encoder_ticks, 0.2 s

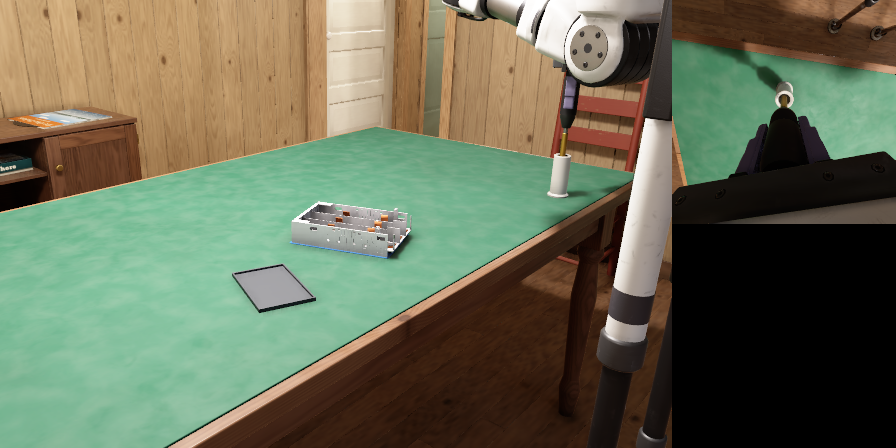R joints 17 104 95 90 76 84 53, 496 -493 986, 0 -1 -100, -35 94 0, 37. Torso joints 672. Base. Camera -87 933 1224, 64 -69 -35, -73 -68 0
2244,3230,3134,3077,2915,3007,2650,37,672,0,0,2048

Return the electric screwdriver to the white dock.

2246,3199,3164,3088,2948,2974,2640,0,672,0,0,2048
